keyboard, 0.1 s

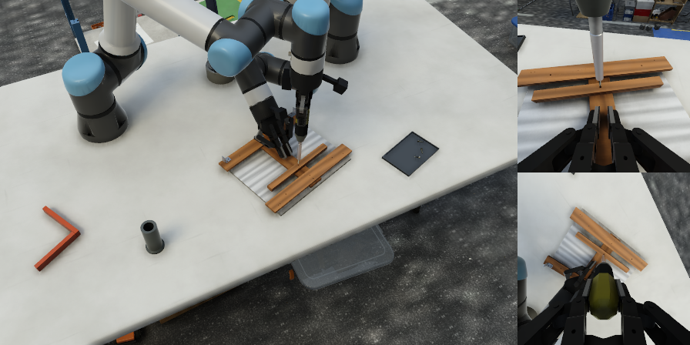R 101 841 854, 0 100 0, -17 0 -98, 32. L 62 1029 899, 43 67 -60, -81 0 -58, 11. Camera 1073, -1 78 62, 100 1 0

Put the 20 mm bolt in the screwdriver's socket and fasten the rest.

R> f1 x10 L> f2
